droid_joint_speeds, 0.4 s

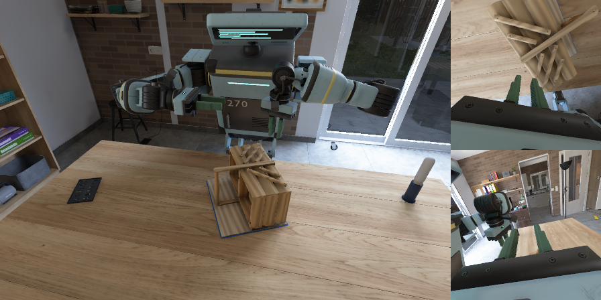R joints 107 48 -71 104 -22 37 113, 499 -43 1196, 0 100 0, 100 0 1, 34. L joints 120 38 -75 127 102 -101 68, 369 128 1045, 3 -2 -100, -38 -92 0, 21. Torso joints 420. Base. Camera 1154 114 1468, -82 -18 -54, -21 98 0

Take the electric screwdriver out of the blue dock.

[-0.05, 0.00, 0.00, -0.01, 0.00, 0.01, -0.04, 0.69, -0.08, 0.81, 0.16, 0.30, 0.05, -0.02, -0.88, 0.74, 0.012, 0.000, 0.000, 0.000]
